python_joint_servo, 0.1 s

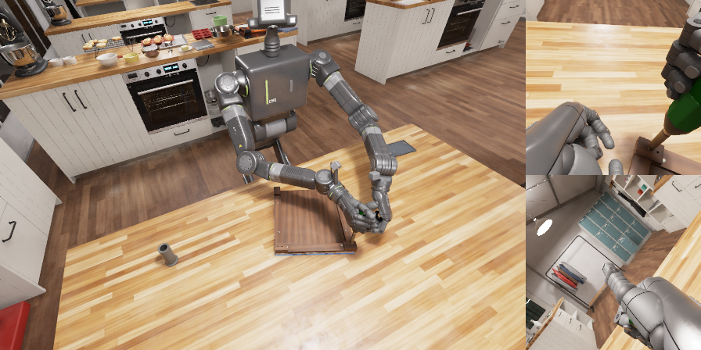R joints 51 5 -49 64 137 34 -13, 734 -1 220, 74 67 -2, 68 -74 1, 0, tips 65 95 80, 22 44 73, 5 43 73, -11 41 73, -29 45 75. L joints 63 12 -54 54 54 -53 58, 670 17 83, -7 -63 -78, -95 -19 24, 5, tips 18 -32 106, 18 -61 107, 6 -43 74, -10 -40 66, -21 -39 59. Torso joints 283. Base. Camera 1013 -469 850, -68 25 -69, 41 91 -7
right.servo_j([0.885, 0.094, -0.847, 1.120, 2.395, 0.600, -0.225])
right.gripper.move(0.000)
right.move_thumb(0.065, 0.095, 0.080)
right.move_index(0.022, 0.044, 0.073)
right.move_middle(0.005, 0.043, 0.073)
right.move_ring(-0.011, 0.041, 0.073)
right.move_little(-0.029, 0.045, 0.075)
left.servo_j([1.094, 0.202, -0.936, 0.934, 0.935, -0.932, 1.010])
left.gripper.move(0.005)
left.move_thumb(0.018, -0.032, 0.106)
left.move_index(0.018, -0.061, 0.107)
left.move_middle(0.006, -0.043, 0.074)
left.move_ring(-0.010, -0.040, 0.066)
left.move_little(-0.021, -0.039, 0.059)
torso.move(0.283)
base.move(0.000, 0.000, 0.000)

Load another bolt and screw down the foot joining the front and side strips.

right.servo_j([0.881, 0.089, -0.846, 1.107, 2.380, 0.594, -0.214])
right.move_thumb(0.064, 0.096, 0.080)
right.move_index(0.023, 0.045, 0.070)
right.move_middle(0.005, 0.044, 0.071)
right.move_ring(-0.012, 0.042, 0.070)
right.move_little(-0.029, 0.045, 0.074)
left.move_thumb(0.018, -0.033, 0.106)
